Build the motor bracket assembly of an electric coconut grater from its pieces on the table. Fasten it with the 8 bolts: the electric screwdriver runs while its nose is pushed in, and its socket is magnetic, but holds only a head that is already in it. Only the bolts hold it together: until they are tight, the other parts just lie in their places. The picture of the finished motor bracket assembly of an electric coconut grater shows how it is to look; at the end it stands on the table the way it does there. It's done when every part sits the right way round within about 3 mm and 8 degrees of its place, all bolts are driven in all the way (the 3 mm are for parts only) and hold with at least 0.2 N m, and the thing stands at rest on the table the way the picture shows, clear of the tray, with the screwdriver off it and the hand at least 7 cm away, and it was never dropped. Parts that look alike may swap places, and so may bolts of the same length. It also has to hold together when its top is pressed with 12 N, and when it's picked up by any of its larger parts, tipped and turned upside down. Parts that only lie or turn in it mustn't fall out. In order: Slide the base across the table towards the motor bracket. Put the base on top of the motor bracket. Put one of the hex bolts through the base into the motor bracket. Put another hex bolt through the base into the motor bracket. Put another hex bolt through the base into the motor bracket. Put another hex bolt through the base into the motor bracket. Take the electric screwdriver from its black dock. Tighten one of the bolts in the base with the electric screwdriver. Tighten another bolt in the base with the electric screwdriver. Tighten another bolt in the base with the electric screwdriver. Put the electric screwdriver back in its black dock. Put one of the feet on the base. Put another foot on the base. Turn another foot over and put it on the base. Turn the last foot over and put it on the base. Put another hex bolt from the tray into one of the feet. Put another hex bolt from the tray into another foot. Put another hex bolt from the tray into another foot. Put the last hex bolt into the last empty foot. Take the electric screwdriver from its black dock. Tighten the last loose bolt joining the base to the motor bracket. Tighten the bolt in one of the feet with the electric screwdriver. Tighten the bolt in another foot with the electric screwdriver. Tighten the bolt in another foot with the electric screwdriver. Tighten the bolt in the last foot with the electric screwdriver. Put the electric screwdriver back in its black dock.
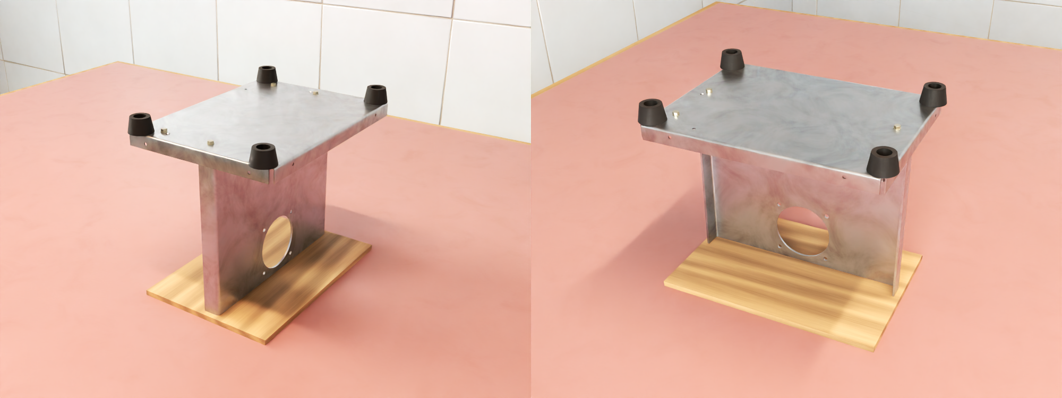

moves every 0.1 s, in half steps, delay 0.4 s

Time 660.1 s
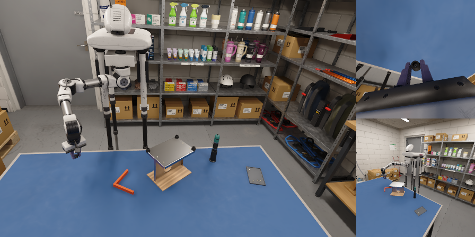C530 R375708473488599512432501427024e341631544

R620472477482500480500
R615474477482500480500
R613476478482500480500
R613478478484500479500
R614480475484502479500
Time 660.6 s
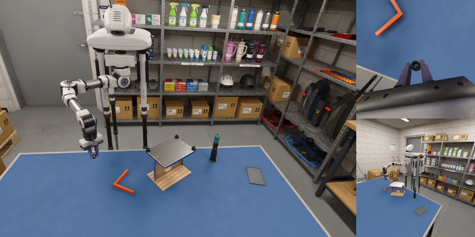C530 R405701468506600497432502427024e346632539

R616480475481502478500
R617478476481500478500
R616478479481500478500
R616478479481500478500
R616480479481500478500e545526473
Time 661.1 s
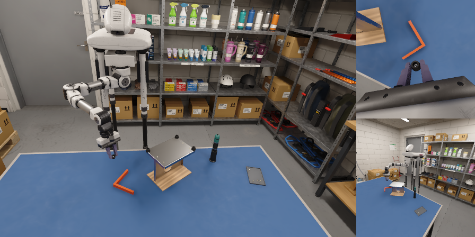C530 R433695462523596483432503427024e354635532

R618482478480500476500
R620482477477502475500
R620476477477502473500
R610478480477500473500
R592484479477500473500
